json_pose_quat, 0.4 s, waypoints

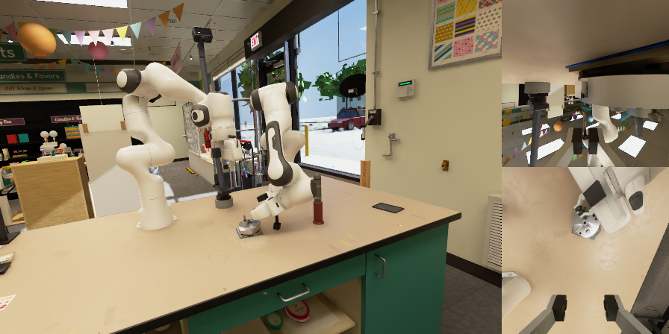R 386 -79 1050, -1 4 -100, 99 12 0, 42. L 359 31 837, -69 -60 -41, 65 -76 0, 6. Camera 1318 -375 1227, -91 38 -18, 40 91 -7
{"right": {"position": [0.386, -0.079, 1.050], "rotation": [0.014, -0.663, -0.748, -0.012], "gripper": 0.042}, "left": {"position": [0.359, 0.031, 0.837], "rotation": [0.190, 0.788, 0.293, -0.508], "gripper": 0.006}}

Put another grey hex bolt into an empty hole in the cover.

{"right": {"rotation": [0.011, -0.664, -0.747, -0.011]}, "left": {"position": [0.361, 0.032, 0.826], "rotation": [0.212, 0.793, 0.279, -0.499], "gripper": 0.000}}
